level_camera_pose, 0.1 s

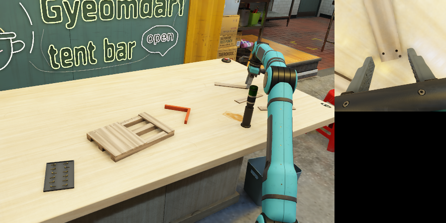R 536 700 1720, -14 99 2, 14 0 99, 58. Base. Camera 725, 3 47 88, 100 -7 0
R634675680486599502514500599058 B500500500

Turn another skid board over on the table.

R634677680486599502514500599055
